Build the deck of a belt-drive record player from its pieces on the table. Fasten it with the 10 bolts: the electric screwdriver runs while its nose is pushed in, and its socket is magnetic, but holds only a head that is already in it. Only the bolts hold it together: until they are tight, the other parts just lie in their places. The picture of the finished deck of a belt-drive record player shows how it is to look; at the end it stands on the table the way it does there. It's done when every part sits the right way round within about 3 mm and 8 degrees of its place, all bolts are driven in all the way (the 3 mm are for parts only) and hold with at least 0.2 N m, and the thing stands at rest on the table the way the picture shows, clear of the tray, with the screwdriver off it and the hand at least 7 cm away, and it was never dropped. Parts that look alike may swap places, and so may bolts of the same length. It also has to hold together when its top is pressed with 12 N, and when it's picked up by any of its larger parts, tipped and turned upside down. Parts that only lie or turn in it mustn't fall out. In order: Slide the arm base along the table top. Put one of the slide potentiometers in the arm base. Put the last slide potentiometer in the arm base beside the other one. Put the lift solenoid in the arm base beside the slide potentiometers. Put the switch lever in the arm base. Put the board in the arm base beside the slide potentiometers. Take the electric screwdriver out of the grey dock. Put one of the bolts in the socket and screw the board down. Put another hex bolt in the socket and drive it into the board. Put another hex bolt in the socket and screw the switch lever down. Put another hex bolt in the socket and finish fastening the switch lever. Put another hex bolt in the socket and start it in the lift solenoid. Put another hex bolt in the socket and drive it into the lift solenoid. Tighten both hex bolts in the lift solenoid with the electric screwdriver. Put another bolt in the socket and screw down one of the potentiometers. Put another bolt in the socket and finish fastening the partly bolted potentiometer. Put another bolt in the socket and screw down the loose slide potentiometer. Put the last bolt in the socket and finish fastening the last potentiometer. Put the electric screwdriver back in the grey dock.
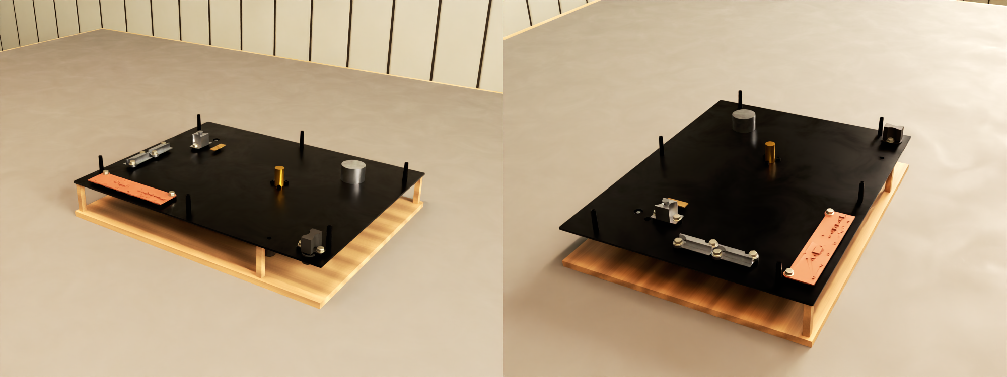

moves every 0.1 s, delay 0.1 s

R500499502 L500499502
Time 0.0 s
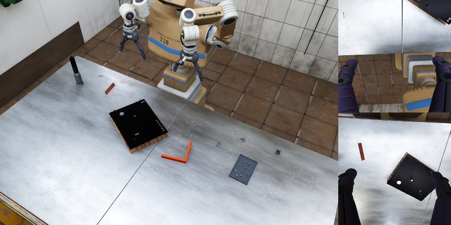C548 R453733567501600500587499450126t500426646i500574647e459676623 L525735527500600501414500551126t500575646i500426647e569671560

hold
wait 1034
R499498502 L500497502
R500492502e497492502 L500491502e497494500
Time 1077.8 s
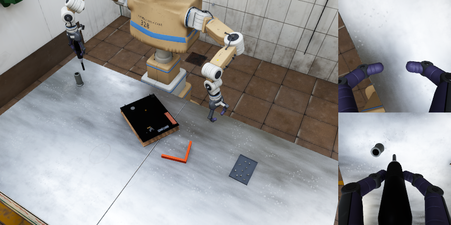C548 R378748587502600498587497451022t500480645i500519646e389671641 L571791499523597489424510436034t500526630i500475630e586705545

B498558497
B498561497
B497564496
B497567496
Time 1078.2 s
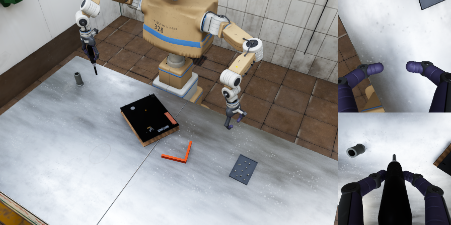C548 R400748575502600498586498450022t500480645i500519646e412671630 L593791485522597489423510437034t500526630i500475630e608705532

B497570496
B497573496
B497572496
B497573496
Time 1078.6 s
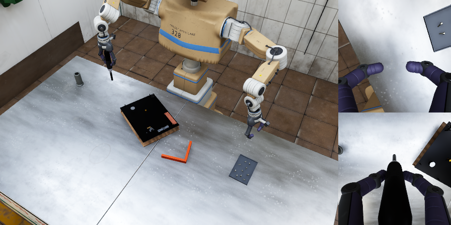C548 R426748562501600498586498449022t500480645i500519646e438671616 L617791470522597488422510438034t500526630i500475630e633705516

B497573496
B497570496
B497569496
B497566496
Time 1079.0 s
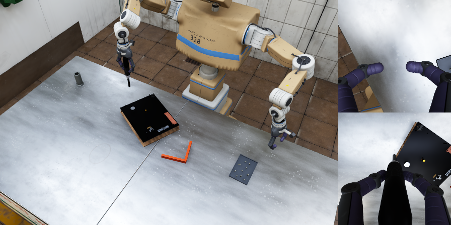C548 R452748548501600498585498448022t500480645i500519646e465671602 L642791454522597488422510439034t500526630i500475630e658705500

B498563497
B498558497
B498555497
B498550497
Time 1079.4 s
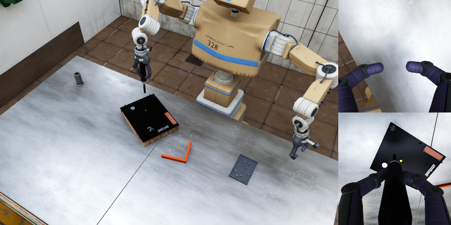C548 R473748536501600498585498447022t500480645i500519646e486671590 L662791440522597488421510440034t500526630i500475630e679705486

B498544497
B498539498
B498534498
B499527498
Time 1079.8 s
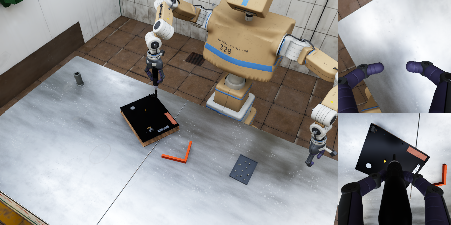C548 R486748529501600498584498446022t500480645i500519646e498671584 L674791432522597488421510440034t500526630i500475630e690705479

B499520499
B500513500
hold
hold
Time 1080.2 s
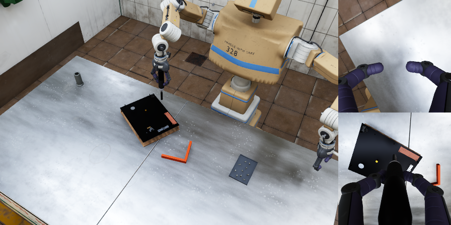C548 R493748525501600498584498446022t500480645i500519646e506672580 L681791427522597488420510440034t500526630i500475630e698705473

hold
hold
hold
hold
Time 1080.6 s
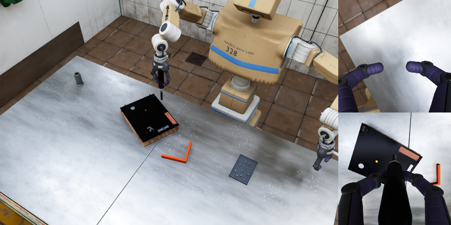C548 R492748526501600498584498446022t500480645i500519646e506671579 L680791427522597488420510440034t500526630i500475630e698705473

hold
hold
hold
hold
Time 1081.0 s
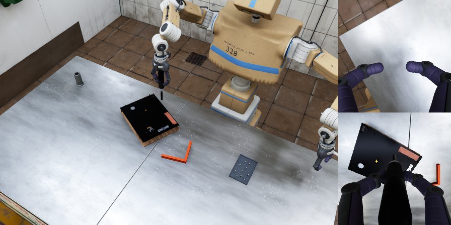C548 R492748526501600498584498446022t500480645i500519646e506671579 L680791427522597488420510440034t500526630i500475630e698705473

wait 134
Ri500459475
hold
hold
hold
hold
hold
hold
hold
hold
hold
L497498502
L490498504501502501500
L480498506502503501500t500499500i500501500e486494495
L469498508502505502500t500497499i500504499
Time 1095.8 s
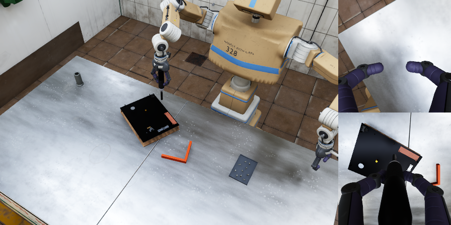C548 R492748526501600498584498446022t500480645i500519646e506672579 L676791428521597489419510442034t500526630i500475630e695705472

L460498509502506502500t500496498i500506498e475493492
L455498510503507503500t500495498i500507497
L454498511504507504500t500497499i500504499
L455499511504507504500t500497500i500504500e469493493
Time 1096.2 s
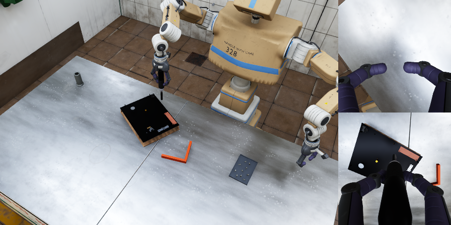C548 R492748526501600498584498446022t500480645i500519646e506672579 L658791432516598491413509451022t500520628i500482628e685702470

L456499511503507504500i500502500
L456498511503507504500t500497500i500504500
L455498511503508504500i500502500
L454497509503508504500t500496499i500504499
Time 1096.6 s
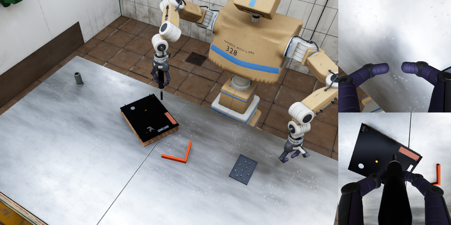C548 R492748526501600498584498446022t500480645i500519646e506671579 L639791437510599494408507461016t500518628i500485628e673701468

L455498508503507504500t500497500i500502500
L455498508503507504500t500501502i500498503
L456497508502507504500t500502502i500498502
L456499509502507504500t500501502i500498502
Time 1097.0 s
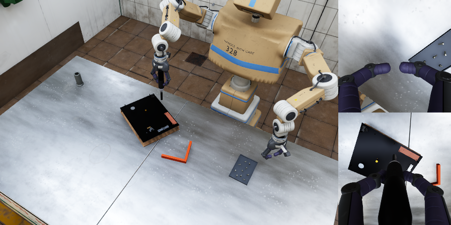C548 R492748526501600498584498446022t500480645i500519646e506671580 L619791440505600498404504472015t500517630i500485630e659701468

L459503509502507504500t500499500i500501500
L466511509501506503500t500497499i500504499
L476518508501504502500t500495498i500507497
L485525505500503502500t500499500i500500501
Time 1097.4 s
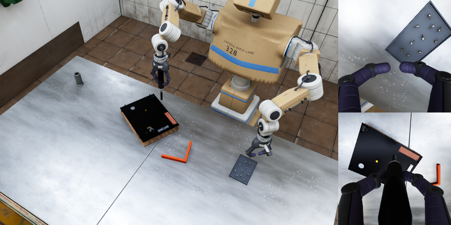C548 R492748526501600498584498446022t500480645i500519646e506671580 L604796444501600500402501480009t500514629i500488629e647706471

L493526503t500501501
L498522503
L500514502
L501507502i500499500
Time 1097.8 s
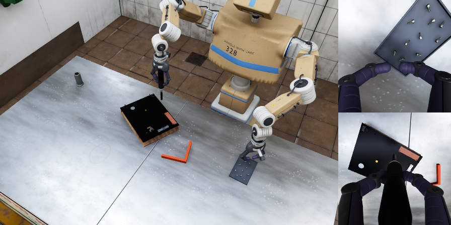C548 R492748526501600498584498446022t500480645i500519646e506671580 L602805444500600500402500481012t500515630i500486631e644712471

L501501501
hold
hold
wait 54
L501498501500498500500
